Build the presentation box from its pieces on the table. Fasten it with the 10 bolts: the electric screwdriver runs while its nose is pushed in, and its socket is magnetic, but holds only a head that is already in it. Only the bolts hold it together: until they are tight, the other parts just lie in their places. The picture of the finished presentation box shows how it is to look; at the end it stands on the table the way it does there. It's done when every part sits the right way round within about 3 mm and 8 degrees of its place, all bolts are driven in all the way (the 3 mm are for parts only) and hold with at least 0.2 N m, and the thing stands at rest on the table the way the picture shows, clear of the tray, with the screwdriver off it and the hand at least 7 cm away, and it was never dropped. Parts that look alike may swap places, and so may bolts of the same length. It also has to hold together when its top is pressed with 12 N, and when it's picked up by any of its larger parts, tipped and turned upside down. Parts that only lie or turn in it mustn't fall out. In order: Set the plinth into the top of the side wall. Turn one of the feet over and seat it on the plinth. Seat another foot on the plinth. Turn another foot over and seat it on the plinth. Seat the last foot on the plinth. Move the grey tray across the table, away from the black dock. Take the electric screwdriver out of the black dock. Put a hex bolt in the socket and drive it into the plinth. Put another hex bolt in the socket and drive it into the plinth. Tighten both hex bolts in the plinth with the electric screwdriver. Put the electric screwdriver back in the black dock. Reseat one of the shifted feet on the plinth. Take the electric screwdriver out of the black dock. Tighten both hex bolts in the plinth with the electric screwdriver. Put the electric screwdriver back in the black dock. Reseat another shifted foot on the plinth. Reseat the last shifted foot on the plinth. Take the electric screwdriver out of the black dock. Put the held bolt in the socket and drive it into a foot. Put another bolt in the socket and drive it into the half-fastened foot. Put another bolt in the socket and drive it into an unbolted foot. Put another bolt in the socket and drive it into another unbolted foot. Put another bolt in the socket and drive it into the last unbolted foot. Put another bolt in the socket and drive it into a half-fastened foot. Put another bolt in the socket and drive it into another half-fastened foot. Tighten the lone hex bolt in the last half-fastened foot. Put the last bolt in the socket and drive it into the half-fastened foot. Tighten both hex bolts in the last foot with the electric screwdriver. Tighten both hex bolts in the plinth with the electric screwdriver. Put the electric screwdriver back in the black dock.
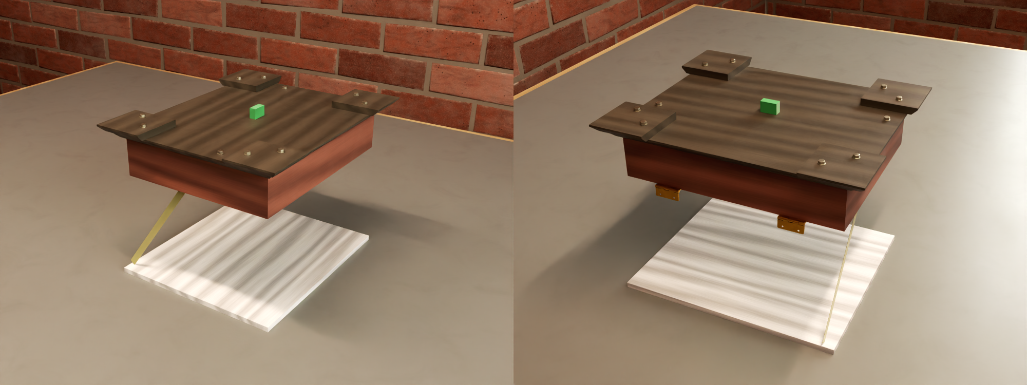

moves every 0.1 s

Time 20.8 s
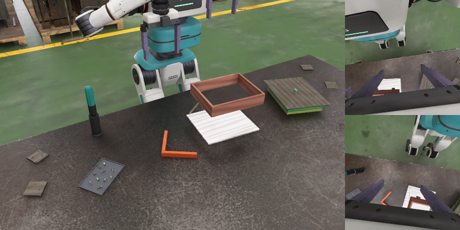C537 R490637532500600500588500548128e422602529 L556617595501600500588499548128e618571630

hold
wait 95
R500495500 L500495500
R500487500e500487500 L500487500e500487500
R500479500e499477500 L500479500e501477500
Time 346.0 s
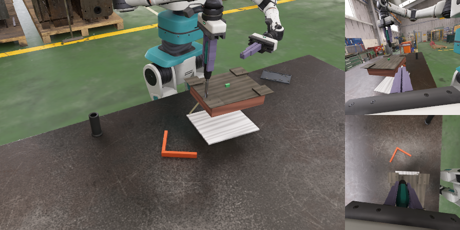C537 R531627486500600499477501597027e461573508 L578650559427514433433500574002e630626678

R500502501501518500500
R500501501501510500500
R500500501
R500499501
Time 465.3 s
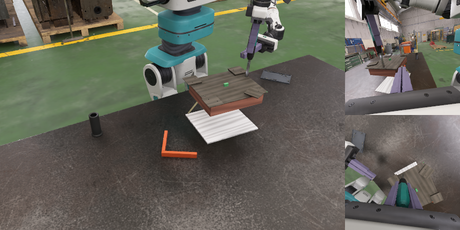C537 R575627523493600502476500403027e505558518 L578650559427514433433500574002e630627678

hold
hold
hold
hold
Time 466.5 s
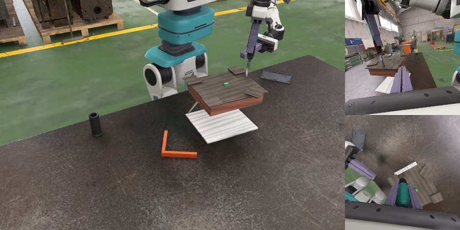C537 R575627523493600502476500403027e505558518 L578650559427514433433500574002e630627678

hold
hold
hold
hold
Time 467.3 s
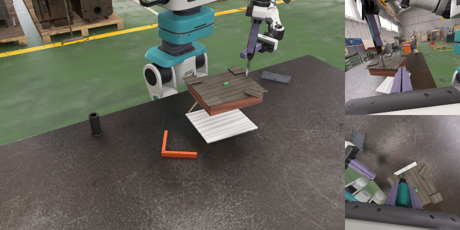C537 R575627523493600502476500403027e505558518 L578650559427514433433500574002e630627678

hold
hold
hold
hold
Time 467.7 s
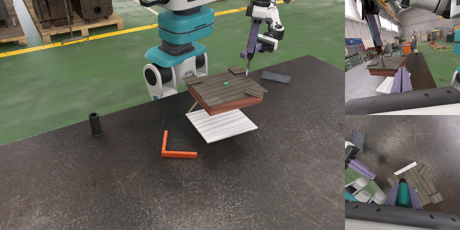C537 R575627523493600502476500403027e505558518 L578650559427514433433500574002e630627678

hold
hold
hold
hold
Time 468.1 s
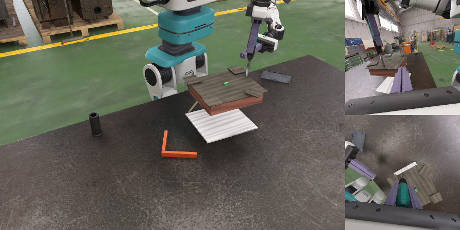C537 R575627523493600502476500403027e505558518 L578650559427514433433500574002e630627678

hold
hold
hold
hold
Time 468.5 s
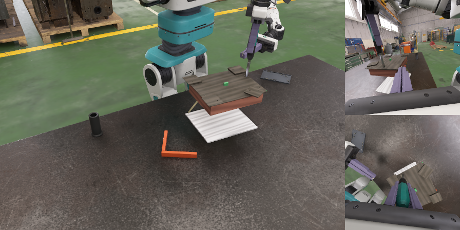C537 R575627523493600502476500403027e505558518 L578650559427514433433500574002e630627678

hold
hold
hold
hold
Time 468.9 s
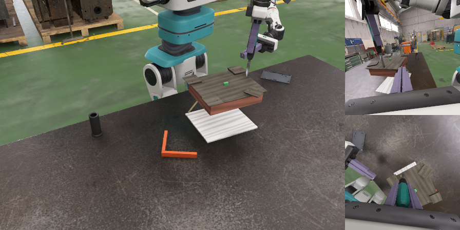C537 R575627523493600502476500403027e505558518 L578650559427514433433500574002e630627678

hold
hold
hold
hold
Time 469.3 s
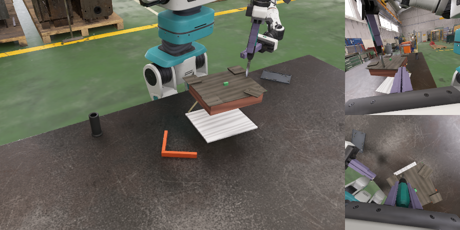C537 R575627523493600502476500403027e505558518 L578650559427514433433500574002e630627678

hold
hold
hold
hold
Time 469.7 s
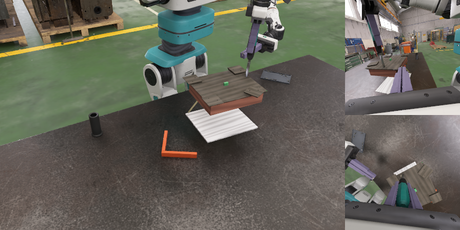C537 R575627523493600502476500403027e505558518 L578650559427514433433500574002e630627678

hold
hold
hold
hold
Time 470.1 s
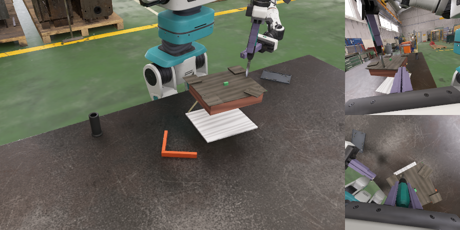C537 R575627523493600502476500403027e505558518 L578650559427514433433500574002e630627678

hold
hold
hold
hold
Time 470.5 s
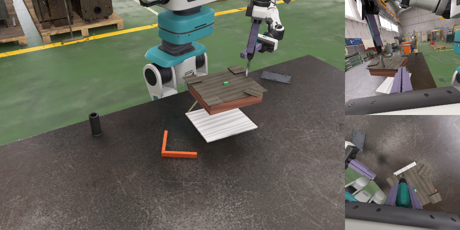C537 R575627523493600502476500403027e505558518 L578650559427514433433500574002e630627678

hold
hold
hold
hold
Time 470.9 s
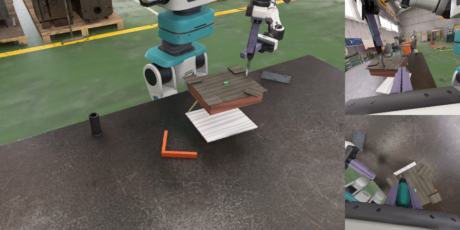C537 R575627523493600502476500403027e505558518 L578650559427514433433500574002e630627678

hold
hold
hold
hold
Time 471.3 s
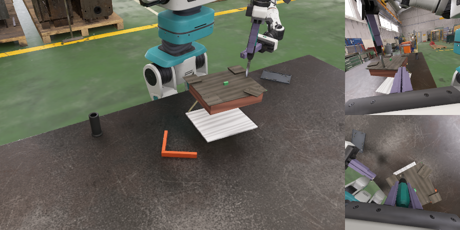C537 R575627523493600502476500403027e505558518 L578650559427514433433500574002e630627678

hold
hold
hold
hold
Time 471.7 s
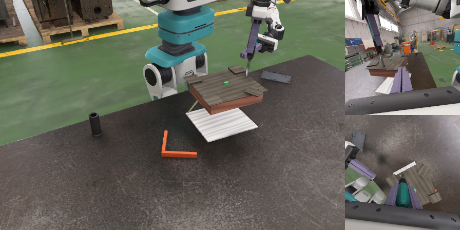C537 R575627523493600502476500403027e505558518 L578650559427514433433500574002e630627678

hold
hold
hold
hold
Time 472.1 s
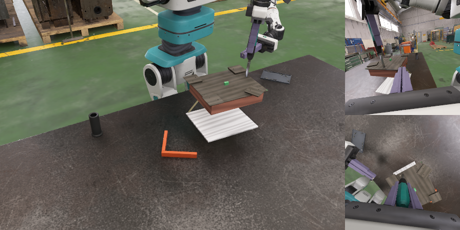C537 R575627523493600502476500403027e505558518 L578650559427514433433500574002e630627678

hold
hold
hold
hold
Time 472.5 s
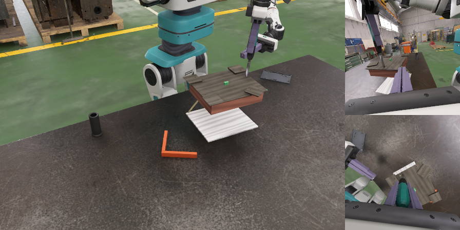C537 R575627523493600502476500403027e505558518 L578650559427514433433500574002e630627678

hold
hold
hold
hold
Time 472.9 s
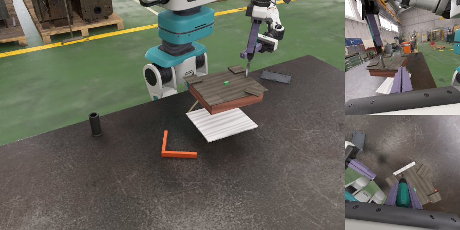C537 R575627523493600502476500403027e505558518 L578650559427514433433500574002e630627678

hold
hold
hold
hold
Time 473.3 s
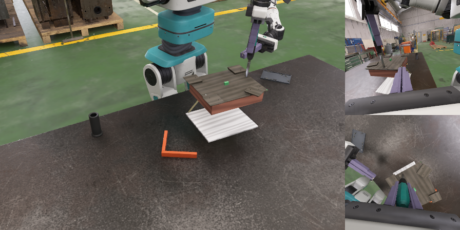C537 R575627523493600502476500403027e505558518 L578650559427514433433500574002e630627678

hold
hold
hold
hold
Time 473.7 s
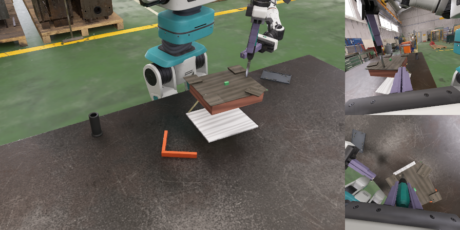C537 R575627523493600502476500403027e505558518 L578650559427514433433500574002e630627678

hold
hold
hold
hold
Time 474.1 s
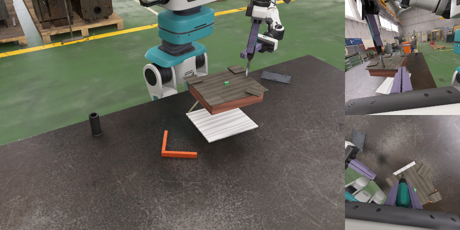C537 R575627523493600502476500403027e505558518 L578650559427514433433500574002e630627678

hold
hold
hold
hold
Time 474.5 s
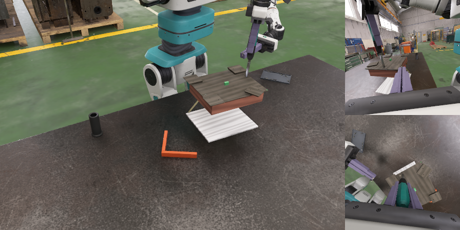C537 R575627523493600502476500403027e505558518 L578650559427514433433500574002e630627678

hold
hold
hold
hold
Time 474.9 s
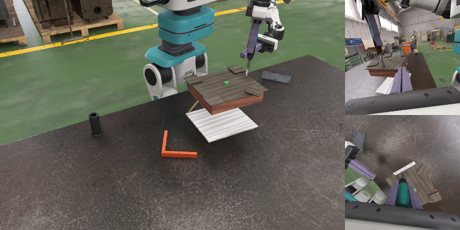C537 R575627523493600502476500403027e505558518 L578650559427514433433500574002e630627678

hold
hold
hold
hold
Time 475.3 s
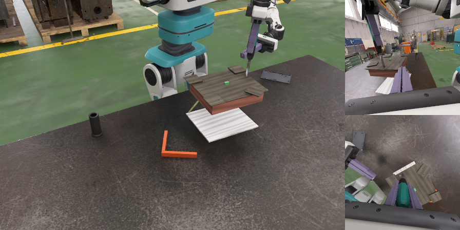C537 R575627523493600502476500403027e505558518 L578650559427514433433500574002e630627678

hold
hold
hold
hold
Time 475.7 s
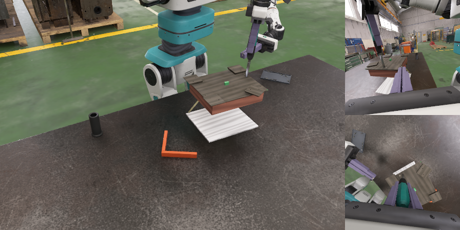C537 R575627523493600502476500403027e505558518 L578650559427514433433500574002e630627678

hold
hold
hold
hold
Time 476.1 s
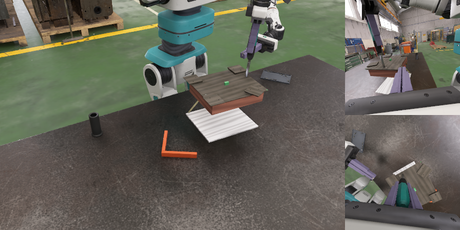C537 R575627523493600502476500403027e505558518 L578650559427514433433500574002e630627678

hold
hold
hold
hold
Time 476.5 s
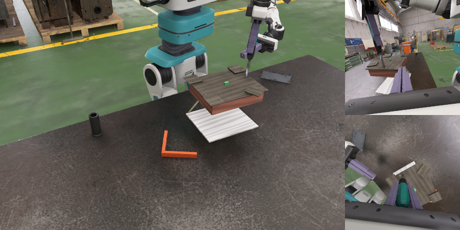C537 R575627523493600502476500403027e505558518 L578650559427514433433500574002e630627678

hold
hold
hold
hold
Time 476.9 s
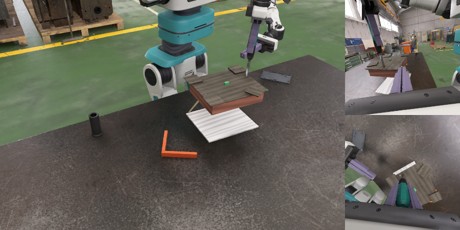C537 R575627523493600502476500403027e505558518 L578650559427514433433500574002e630627678

hold
hold
hold
hold
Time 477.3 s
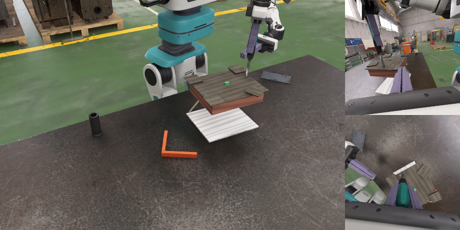C537 R575627523493600502476500403027e505558518 L578650559427514433433500574002e630627678

hold
hold
hold
hold
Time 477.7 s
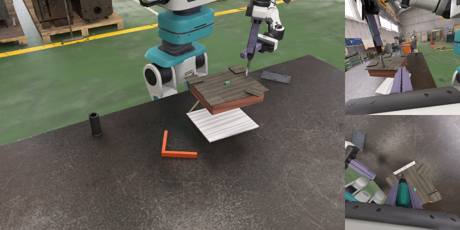C537 R575627523493600502476500403027e505558518 L578650559427514433433500574002e630627678

hold
hold
hold
hold
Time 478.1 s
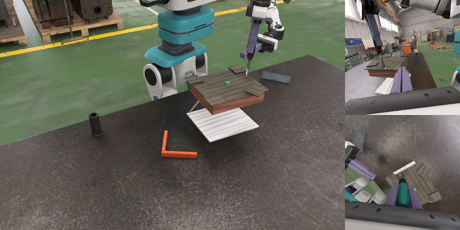C537 R575627523493600502476500403027e505558518 L578650559427514433433500574002e630627678

hold
hold
hold
hold
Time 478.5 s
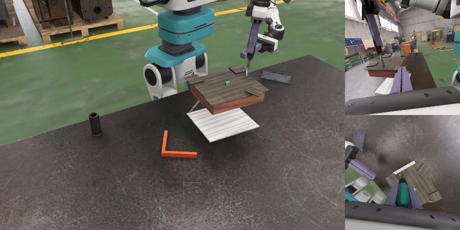C537 R575627523493600502476500403027e505558518 L578650559427514433433500574002e630627678

hold
hold
hold
hold
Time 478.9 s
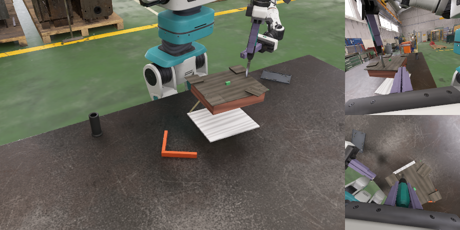C537 R575627523493600502476500403027e505558518 L578650559427514433433500574002e630627678

hold
hold
hold
hold
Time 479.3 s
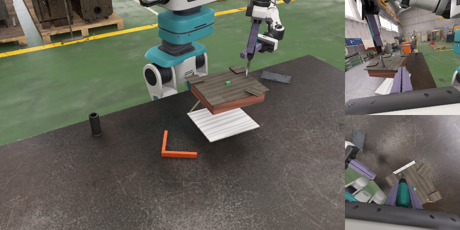C537 R575627523493600502476500403027e505558518 L578650559427514433433500574002e630627678

hold
hold
R500498500
R500497500
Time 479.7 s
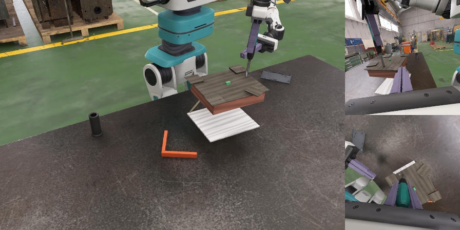C537 R575627523493600502476500403027e505558518 L578650559427514433433500574002e630627678

R499497501
R498497503
R497498506
R495499509
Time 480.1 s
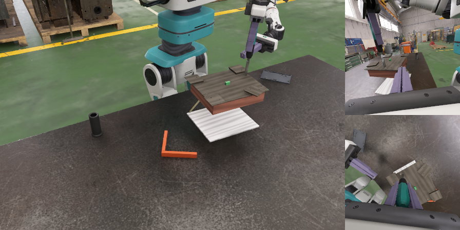C537 R574626525493600502476500403027e504558518 L578650559427514433433500574002e630627678

R495499509
R497499507
R498500504
hold
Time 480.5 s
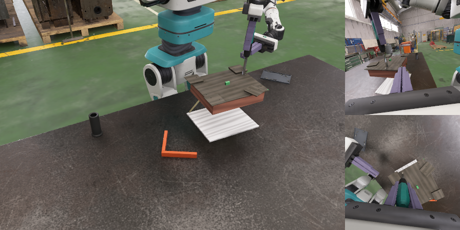C537 R573627527493600502476500403027e503557518 L578650559427514433433500574002e630627678

R500499500
hold
hold
hold
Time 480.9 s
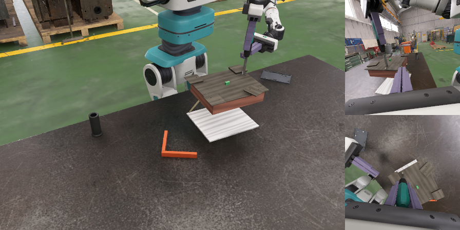C537 R573626527493600502476500403027e503557518 L578650559427514433433500574002e630627678

hold
hold
hold
hold
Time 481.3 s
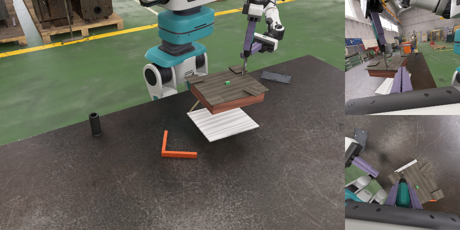C537 R573626527493600502476500403027e503557518 L578650559427514433433500574002e630627678

hold
R502499500
R508500500
R510500500
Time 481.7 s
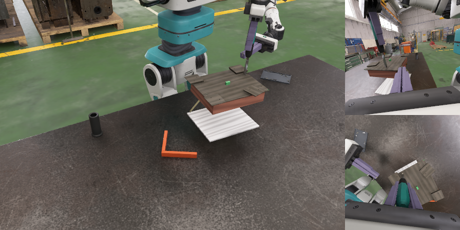C537 R575627527492600502476500403027e505557519 L578650559427514433433500574002e630627678

R506500501
R501500500
R499501500
R499502500500502500500
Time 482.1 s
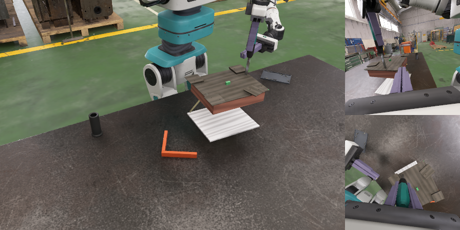C537 R576627527493600502476500403027e506558519 L578650559427514433433500574002e630627678

R500501500500507500500
R500501500500512500500
R499501500500514500500
R499501499500514500500
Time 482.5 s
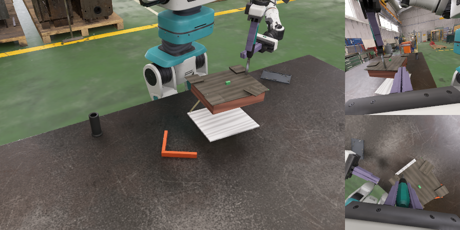C537 R575627527494600503459500409027e505557519 L578650559427514433433500574002e630627678

R499501499500513500500
R499501499500513501500
R500501499500514501500
R502500500500514500500
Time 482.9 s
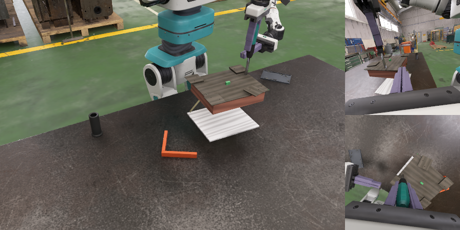C537 R575627527494600505441500419027e505557519 L578650559427514433433500574002e630627678

R501500501500513500500
R500500501500513500500
R499500500500514500500
R499500499500514500500
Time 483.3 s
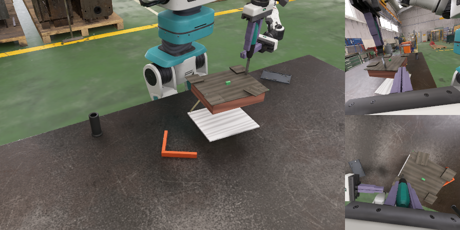C537 R575627528495600506425500433027e504556519 L578650559427514433433500574002e630627678

R500500499500513500500e498495502
R501501500500514500500
R501501501500516500500
R500502501500514500500
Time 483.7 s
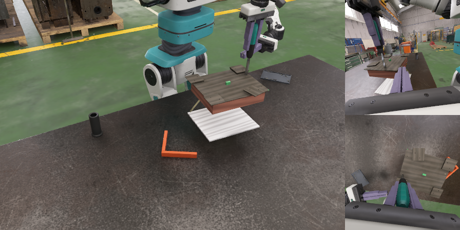C537 R576627528497600507412501452027e504555520 L578650559427514433433500574002e630627678

R500502501500508500500
hold
hold
hold
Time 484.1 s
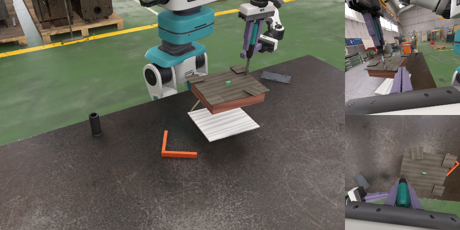C537 R576627528497600507410500456027e503554520 L578650559427514433433500574002e630627678

hold
R500500500
R500498500
R500496499500495500500
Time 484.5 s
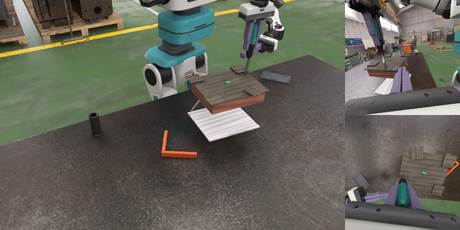C537 R575627528497600507411500455027e503554520 L578650559427514433433500574002e630627678

R500495499499490500500
R498496500499480500500
R496499501500468500500
R496500501500461500500
